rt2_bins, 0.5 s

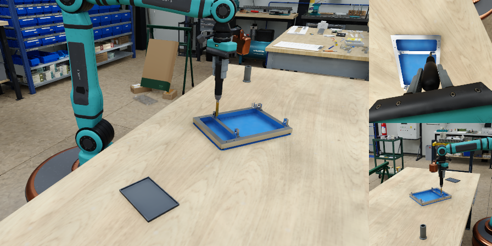R 607 78 213, -1 -1 -100, -83 56 0, 35. Base. Camera 826 -944 518, -30 85 -44, 94 33 0

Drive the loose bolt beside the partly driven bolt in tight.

0 127 127 123 128 128 128 255 128 128 128
